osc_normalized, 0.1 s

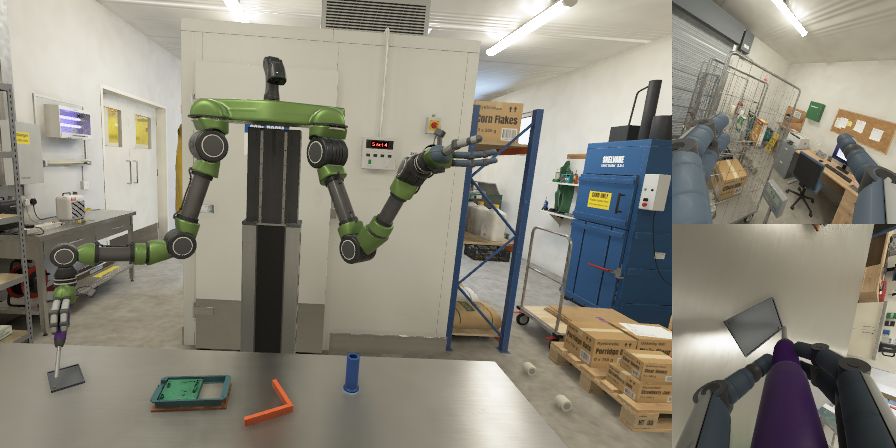R 429 -549 885, 66 30 -69, 63 29 72, 18, tips 0 -18 145, 12 18 146, -12 17 146. L 565 603 1488, 59 77 23, 73 -64 25, 118, tips 0 68 145, 12 -67 146, -12 -67 147. Base. Camera 1471 210 1433, -98 4 -17, 3 100 6

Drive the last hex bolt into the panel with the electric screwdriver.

[-0.039, -0.015, -0.051, 0.051, -0.066, -0.047, 0.94, 0.000, 0.000, 0.000, 0.000, 0.000, 0.000, 0.000, 0.000, 0.000, 0.000, 0.000, 0.000, 0.000, 0.000, 0.000, -0.87, 0.000, 0.000, 0.000, 0.000, 0.000, 0.000, 0.000, 0.000, 0.000, 0.000, 0.000, 0.000]
